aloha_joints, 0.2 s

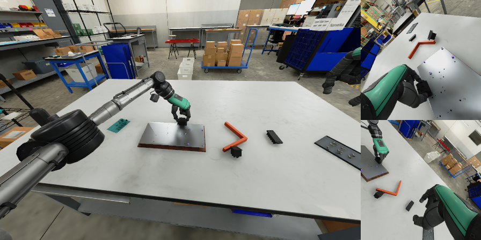R joints 123 82 -76 111 94 -83 16, 497 -333 289, 0 0 -100, 97 26 0, 24, tips 15 20 124, 15 74 125, 7 44 74, -10 40 66, -21 40 59. L joints 92 16 -67 44 101 -79 -68, 662 62 52, 1 0 -100, 1 100 0, 14, tips 15 -27 124, 15 -67 125, 7 -45 63, -10 -43 56, -22 -42 51. Torso joints 145. Base. Head 6 25. Camera 206 10 431, 76 10 -64, 11 -99 -3
[1.603, 0.287, -1.174, 0.775, 1.770, -1.372, -1.193, 0.15, 0.015, -0.027, 0.124, 0.015, -0.067, 0.125, 0.007, -0.045, 0.063, -0.010, -0.043, 0.056, -0.022, -0.042, 0.051, 2.149, 1.430, -1.323, 1.935, 1.648, -1.452, 0.280, 0.24, 0.015, 0.020, 0.124, 0.015, 0.074, 0.125, 0.007, 0.044, 0.074, -0.010, 0.040, 0.066, -0.021, 0.040, 0.059, 0.145, 0.000, 0.000, 0.000, 0.109, 0.433]

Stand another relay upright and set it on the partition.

[1.592, 0.311, -1.174, 0.821, 1.765, -1.359, -1.177, 0.00, 0.016, -0.043, 0.120, 0.017, -0.052, 0.121, 0.007, -0.045, 0.063, -0.010, -0.043, 0.055, -0.021, -0.041, 0.051, 2.149, 1.430, -1.323, 1.935, 1.648, -1.453, 0.281, 0.24, 0.015, 0.020, 0.124, 0.015, 0.074, 0.125, 0.007, 0.043, 0.073, -0.010, 0.040, 0.066, -0.022, 0.040, 0.059, 0.145, 0.000, 0.000, 0.000, 0.108, 0.433]
